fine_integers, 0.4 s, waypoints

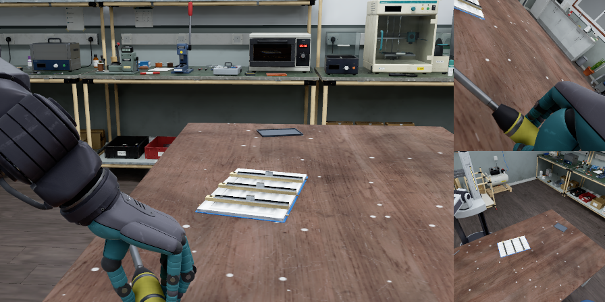R 567 -321 852, 0 0 -100, 89 46 0, 28, tips 14 23 122, 19 65 123, 4 66 123, -13 65 120, -28 61 108. Base. Camera 715 -830 1165, -11 96 -26, 99 11 0
56732,-32070,85199,16280,26820,37,2756,1445,2285,12186,1927,6530,12304,388,6552,12253,-1258,6467,12021,-2768,6087,10794,0,0,0

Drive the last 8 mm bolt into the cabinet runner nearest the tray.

58474,-27491,85865,15245,26839,-446,1275,1340,5075,11187,2074,4813,11898,448,5861,11963,-1194,5895,11822,-2766,6081,10784,3,-17,0
